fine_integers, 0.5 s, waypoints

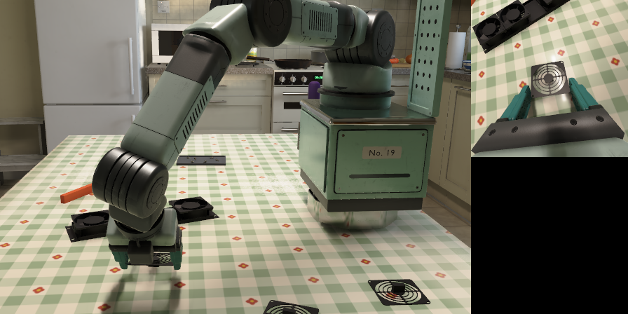R 425 268 36, -4 -62 -78, -100 8 -1, 74. Camera 362 1009 400, -10 -96 -25, -100 10 1
42461,26759,3578,17497,-18972,6240,7448

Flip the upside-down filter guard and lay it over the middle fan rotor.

42868,25925,6716,17770,-25397,628,7351
